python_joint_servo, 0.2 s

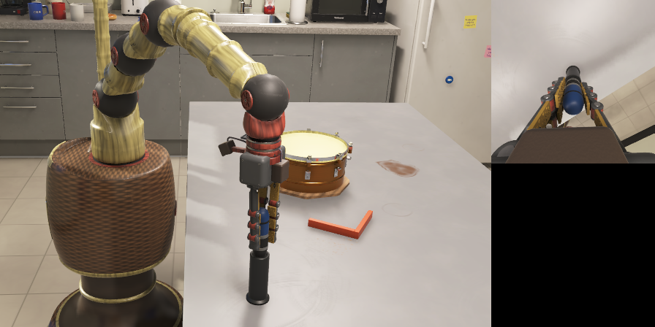R joints 62 46 5 55 0 74 -28, 389 -687 148, 1 0 -100, -57 -82 0, 30. Torso joints 60. Base. Camera 264 -1623 694, 9 92 -39, 100 -8 3
arm.servo_j([1.089, 0.797, 0.082, 0.958, 0.000, 1.299, -0.481])
arm.gripper.move(0.030)
torso.move(0.060)
base.move(0.000, 0.000, 0.000)

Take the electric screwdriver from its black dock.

arm.servo_j([1.089, 0.800, 0.078, 0.952, -0.001, 1.309, -0.481])
arm.gripper.move(0.001)
